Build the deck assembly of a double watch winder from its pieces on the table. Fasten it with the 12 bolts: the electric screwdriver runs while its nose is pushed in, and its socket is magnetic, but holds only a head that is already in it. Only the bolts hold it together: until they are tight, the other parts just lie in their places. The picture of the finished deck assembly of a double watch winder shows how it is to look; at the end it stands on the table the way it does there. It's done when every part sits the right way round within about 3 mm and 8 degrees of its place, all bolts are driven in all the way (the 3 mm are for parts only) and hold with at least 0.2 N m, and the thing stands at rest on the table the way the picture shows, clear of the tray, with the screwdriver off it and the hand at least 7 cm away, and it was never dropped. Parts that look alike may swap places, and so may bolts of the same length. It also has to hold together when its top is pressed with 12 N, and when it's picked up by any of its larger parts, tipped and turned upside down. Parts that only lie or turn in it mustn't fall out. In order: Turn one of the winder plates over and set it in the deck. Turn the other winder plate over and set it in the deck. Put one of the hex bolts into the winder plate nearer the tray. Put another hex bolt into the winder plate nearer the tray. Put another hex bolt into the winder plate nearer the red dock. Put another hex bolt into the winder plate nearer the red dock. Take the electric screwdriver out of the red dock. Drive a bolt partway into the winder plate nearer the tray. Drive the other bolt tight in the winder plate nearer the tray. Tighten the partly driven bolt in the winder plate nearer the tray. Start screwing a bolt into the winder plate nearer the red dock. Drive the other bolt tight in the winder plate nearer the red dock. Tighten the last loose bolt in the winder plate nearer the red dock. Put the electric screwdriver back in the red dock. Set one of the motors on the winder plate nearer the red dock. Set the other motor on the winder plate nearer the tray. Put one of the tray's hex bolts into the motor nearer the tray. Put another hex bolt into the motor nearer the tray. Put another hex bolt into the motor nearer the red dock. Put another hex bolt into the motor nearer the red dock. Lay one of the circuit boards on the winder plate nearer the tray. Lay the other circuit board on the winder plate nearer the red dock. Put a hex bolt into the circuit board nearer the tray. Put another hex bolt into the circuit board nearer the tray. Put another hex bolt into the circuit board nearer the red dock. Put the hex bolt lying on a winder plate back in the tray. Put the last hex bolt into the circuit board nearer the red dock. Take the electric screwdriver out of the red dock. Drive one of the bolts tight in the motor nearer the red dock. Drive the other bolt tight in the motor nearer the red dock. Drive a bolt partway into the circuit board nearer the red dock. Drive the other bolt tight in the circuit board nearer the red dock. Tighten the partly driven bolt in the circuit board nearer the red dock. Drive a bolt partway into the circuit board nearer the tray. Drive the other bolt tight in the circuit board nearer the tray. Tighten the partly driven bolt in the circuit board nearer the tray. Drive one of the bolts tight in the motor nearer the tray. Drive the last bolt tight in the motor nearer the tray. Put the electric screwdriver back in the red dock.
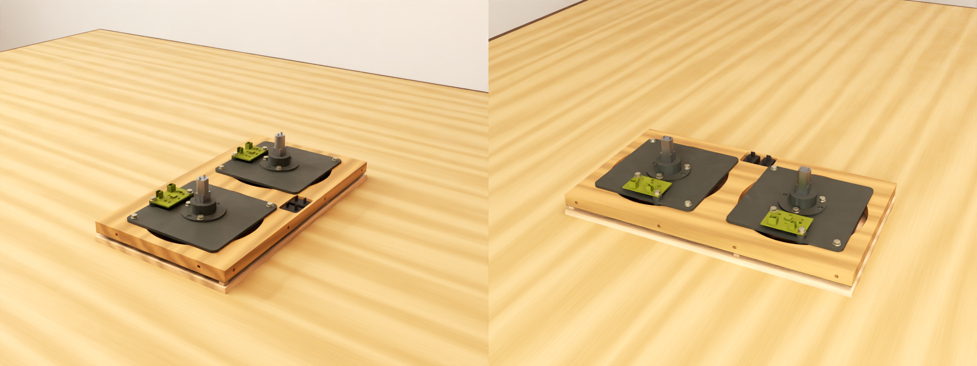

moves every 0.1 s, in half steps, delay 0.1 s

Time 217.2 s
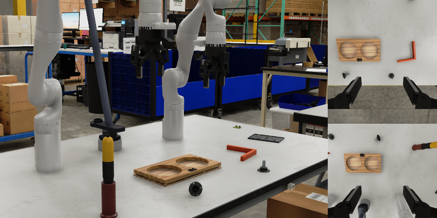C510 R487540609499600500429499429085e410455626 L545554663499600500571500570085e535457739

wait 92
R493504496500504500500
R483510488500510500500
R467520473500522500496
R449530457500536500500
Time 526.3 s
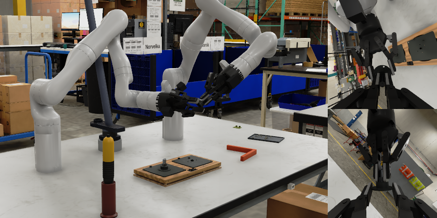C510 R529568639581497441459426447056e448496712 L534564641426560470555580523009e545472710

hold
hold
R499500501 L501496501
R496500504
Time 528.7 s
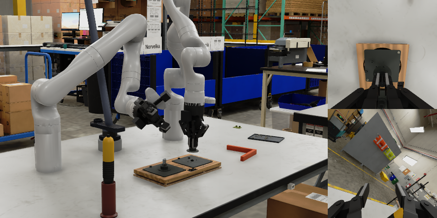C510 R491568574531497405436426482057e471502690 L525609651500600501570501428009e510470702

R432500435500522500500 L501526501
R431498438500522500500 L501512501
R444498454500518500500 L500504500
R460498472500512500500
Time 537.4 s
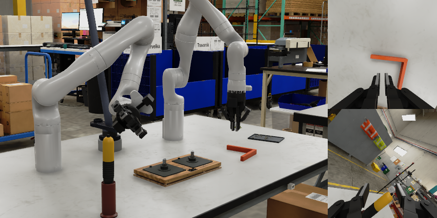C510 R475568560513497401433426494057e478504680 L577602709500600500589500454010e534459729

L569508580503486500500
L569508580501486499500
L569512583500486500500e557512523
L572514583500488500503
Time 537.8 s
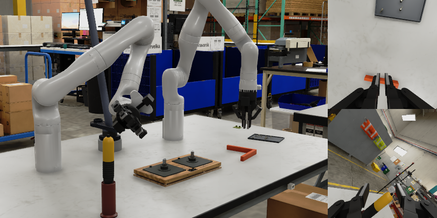C510 R475568560513497401433426493057e478504680 L592605726499600500593501464010e545462733

L573514582500488500500
L572516580500486500496
L574516579501486499500
L571516576501488499500
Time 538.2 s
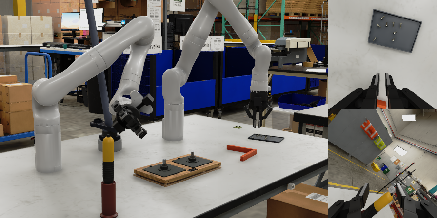C510 R475568560513497401433426494057e478504680 L608608744499600500596501473009e559467738

L568516573500488500500
L564520572500488500500
L556530563499490499500
L545538551500492497500
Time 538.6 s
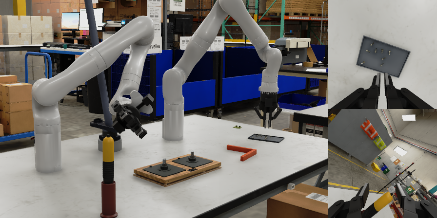C510 R475568560513497401433426494057e478504680 L622613759499600500598501481009e572473743

L529544531501494499500
L517542512
L504530504
L503514500
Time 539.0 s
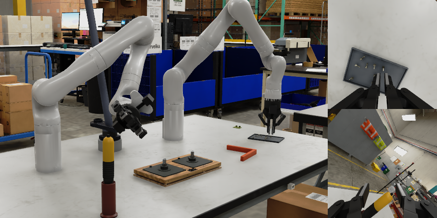C510 R475568560513497401433426494057e478504680 L626621763499600501599501483009e580479745

hold
hold
hold
hold
hold
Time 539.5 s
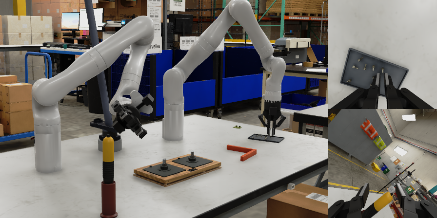C510 R475568560513497401433426494057e478504680 L626621763500600501599500483009e581480745

hold
L500500500
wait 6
L500500503500500500503
L500502506500498500503
L500504511500498500491
L497508514
L498508513
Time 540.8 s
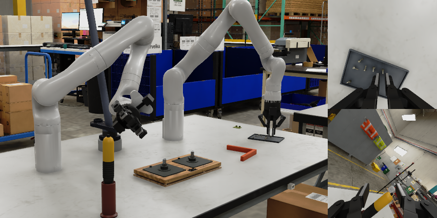C510 R475568560513497401433426494057e478504680 L626622765500600501599500484012e581480746

L498508507
L504506507
L507504513
L508506517
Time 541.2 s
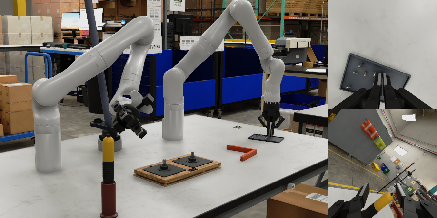C510 R475568560513497401433426494057e478504680 L627623766500600501599500484000e582481748

L509506516
L507504510
L501502507
L499496501500502500514
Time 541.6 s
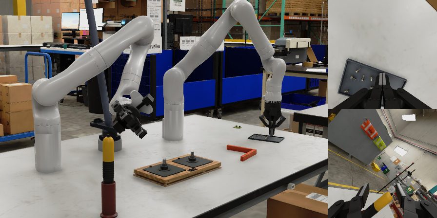C510 R475568560513497401433426494057e478504680 L628623769500600501599500484000e583481749

L499492493500506500506
L498488483500510500509
L498492477500512500500
L498496483500510500500
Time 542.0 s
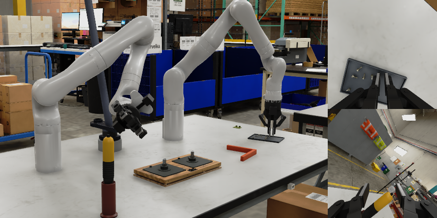C510 R475568560513497401433426494057e478504680 L628621766500600501597500478009e582480748

L499498490
hold
hold
hold
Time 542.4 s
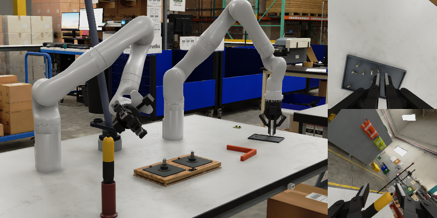C510 R475568560513497401433426494057e478504680 L628621765500600501597500476008e581480747

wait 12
L498502504500490500500
L494504508500478500492
L490506515500464500500
L491506517500456500500
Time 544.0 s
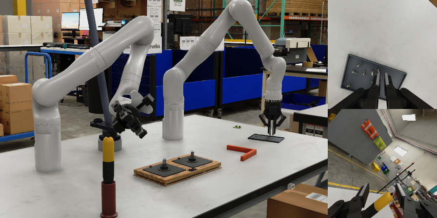C510 R475568560513497401433426494057e478504680 L627622766500600501599500487000e582480747

L495508515500464500500
L500508508500480500500
L501506501500492500500
L504504493
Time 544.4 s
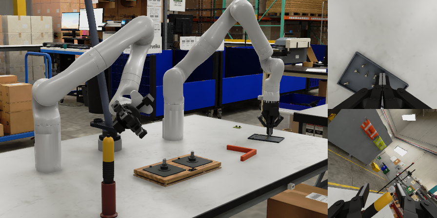C510 R475568560513497401433426494057e478504680 L626623769500600500600500509000e583481746

L510506485
L515506481
L515504481
L513504482
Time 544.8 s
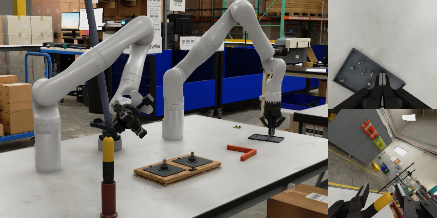C510 R475568560513497401433426494057e478504680 L629623766500600500600500509000e583483744

L509504486
L506500492
L499496493500506500500
L496490490500516500514
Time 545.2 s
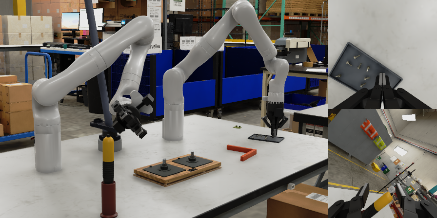C510 R475568560513497401433426494057e478504680 L630623764499600501600501509000e584483742

L493488487500526500509
L492490483500532500500
L493496487500524500500
L499498493499512499500
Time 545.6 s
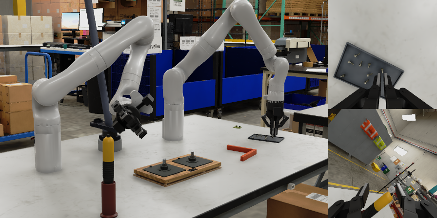C510 R475568560513497401433426494057e478504680 L629621761499600501599501490008e581481743

hold
hold
L500500500500500500500
L500500500
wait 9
L500500500500498500500
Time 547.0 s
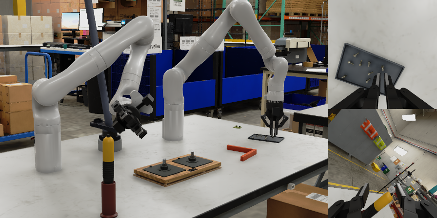C510 R475568560513497401433426494057e478504680 L629621760500600500599500487008e581481743

L501502501500490500500
L504506504500482500500
L504512504500478500500
L504514504500480500500
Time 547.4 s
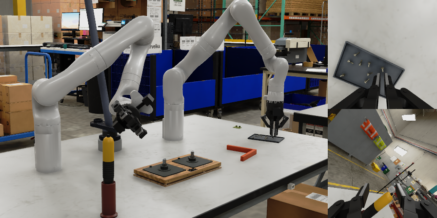C510 R475568560513497401433426494057e478504680 L629623761500600500600500498008e582482742

L503514503
L500512503
hold
hold
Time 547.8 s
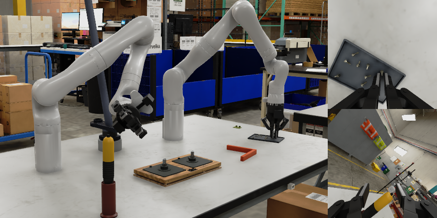C510 R475568560513497401433426494057e478504680 L629625762500600500600500502008e584483742

hold
hold
hold
L499504501500500500495
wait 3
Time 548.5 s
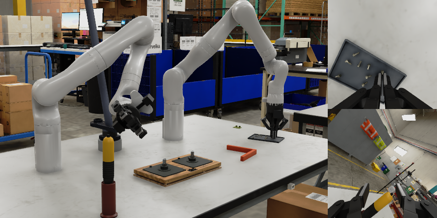C510 R475568560513497401433426494057e478504680 L629625762500600500600500502002e584483742

hold
hold
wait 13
R504502502 L503500500
R517502506500498500500 L503496500
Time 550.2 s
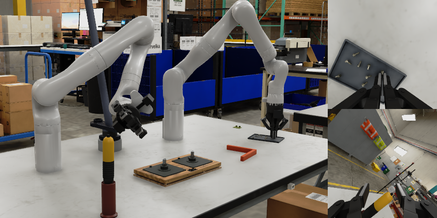C510 R475568560513497401433426494057e478504680 L629625762500600500600500502002e584483742

R538504514499492501495 L501484499500502500500
R561506525494486503500 L496466493499508501500
R577508535493484504493 L486454483496522501500e467464526
R581508537494484505500 L470458471491544503500e462458547
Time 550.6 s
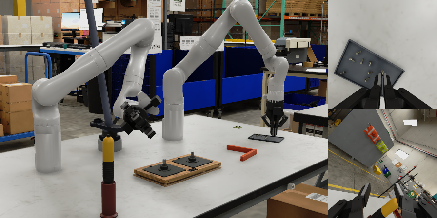C510 R487570565522494403435424490048e477507685 L628619760499600499600501495002e580479744

R578506534496482507496 L459464462491560503500e461460550
R571506532497484508500 L456472456489566502500e467468553
R564506533498484507500 L459478456487566501500
R560506532500486508496 L459482459487564501500
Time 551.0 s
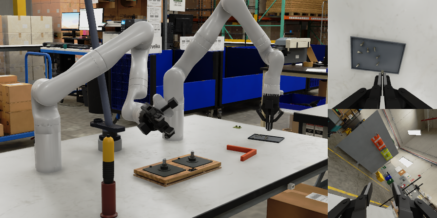C510 R502571572534493406441421485044e476509689 L619612751496600492586500449002e572472754

R554506532500486508500 L458482457486564499500
R555506536501484510500 L458482457485564498500
R552508536502484511495 L458482457485564498500
R551510537502484511500 L460482458485562495500
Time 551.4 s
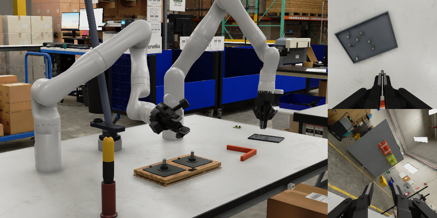C510 R514572579544497410449417478035e474506691 L609608742492599485553492415002e567468760

R549512541502484514500 L462482459483560494500
R548512543502482514495e483484511 L462484459483560494500e487492534
R547510544505482514500 L460484458483560494500
R544512544507484516500 L460482458482560492500
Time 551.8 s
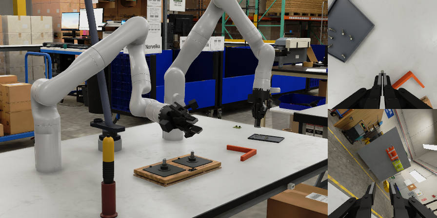C510 R524575588554504416461413471030e470503693 L601605733488597479509480403002e564466766

R544510547505482517495 L459484459482560492500
R542510548506482519500 L459486459481560491500
R542506548509482519500 L459486459479560489500
R543506553509480519495 L458488460479558487500
